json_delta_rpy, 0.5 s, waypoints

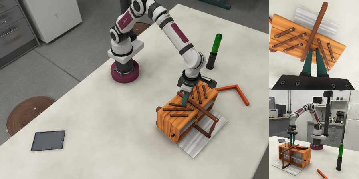R 442 -88 174, 0 0 -100, 18 -98 0, 12. Camera 645 -603 921, -44 45 -78, 77 64 -6

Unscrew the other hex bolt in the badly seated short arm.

{"arm": {"position": {"x": 0.0, "y": -0.9, "z": 1.0}, "rotation": {"roll": 0.0, "pitch": 0.0, "yaw": -21.9}}}
